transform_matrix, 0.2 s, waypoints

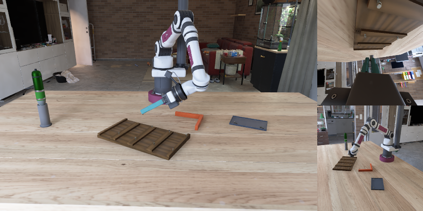R 407 -67 90, -8 -86 -50, 96 -21 20, 6. Camera 1231 17 410, -94 -3 -34, -3 100 0
matrix: 0.280 0.957 -0.080 0.407 0.465 -0.208 -0.860 -0.067 -0.840 0.204 -0.503 0.090; gripper: 0.006

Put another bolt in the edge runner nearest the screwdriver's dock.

matrix: 0.191 0.972 -0.138 0.421 0.399 -0.206 -0.893 -0.117 -0.897 0.116 -0.427 0.082; gripper: 0.005
